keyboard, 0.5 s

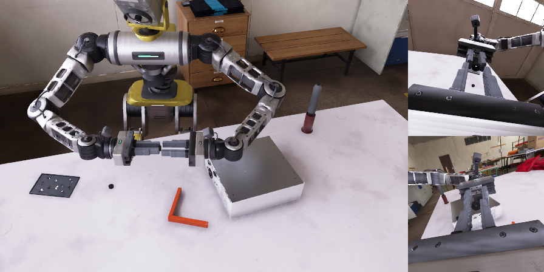R -148 723 791, 100 0 0, 0 0 -100, 17. L -117 725 790, -100 0 2, 2 0 100, 29. Base. Camera 1710, 0 65 76, 100 0 0

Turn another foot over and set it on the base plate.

R> x8 L> a8 r1 w1
